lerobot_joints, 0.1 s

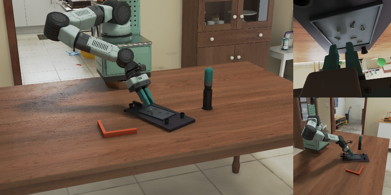R joints 64 90 61 130 31 -44 67, 455 -13 60, 58 29 -76, -45 89 0, 15. Camera 1975 -529 685, -89 30 -35, 32 95 -1
{"j1.pos": 63.8, "j2.pos": 89.8, "j3.pos": 60.9, "j4.pos": 129.9, "j5.pos": 31.1, "j6.pos": -43.6, "j7.pos": 66.6, "grip.pos": 16}

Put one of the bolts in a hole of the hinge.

{"j1.pos": 71.5, "j2.pos": 99.5, "j3.pos": 59.4, "j4.pos": 131.2, "j5.pos": 16.1, "j6.pos": -42.9, "j7.pos": 66.5, "grip.pos": 16}
